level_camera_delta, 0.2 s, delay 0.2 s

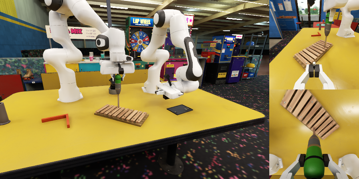R -99 184 789, -1 100 2, -95 0 -31, 36. L 145 267 781, -95 11 -29, -29 0 96, 2. Camera 401, 0 30 95, 100 -1 0

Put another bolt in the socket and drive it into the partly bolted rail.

R499504500500500499464 L500500500500500500498
